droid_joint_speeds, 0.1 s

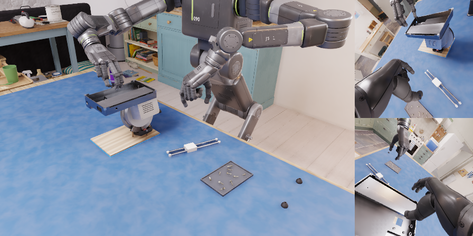R joints 72 11 -59 54 97 -70 -55, 575 35 248, 1 20 -98, 5 98 20, 64, tips 15 7 125, 24 86 125, 6 86 126, -10 40 66, -22 40 59. L joints 74 74 -82 118 77 -54 13, 416 274 209, -8 3 -100, -83 55 9, 36, tips 16 -12 124, 15 -83 125, 7 -43 74, -10 -40 66, -21 -39 59. Torso joints 347. Base. Camera 1058 834 621, -62 -62 -49, -71 70 0

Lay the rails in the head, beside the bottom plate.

[0.00, 0.00, 0.00, 0.00, 0.00, 0.00, 0.00, 0.33, 0.000, 0.000, 0.000, 0.000, 0.000, 0.000, 0.000, 0.000, 0.000, 0.000, 0.000, 0.000, 0.000, 0.000, 0.000, -0.53, -0.21, -0.17, -0.02, -1.13, 0.41, 0.93, 0.86, -0.005, 0.057, 0.004, -0.009, -0.045, 0.001, 0.000, 0.000, 0.014, 0.000, 0.004, 0.013, 0.000, 0.000, 0.013, 0.000, 0.000, 0.000, 0.00]
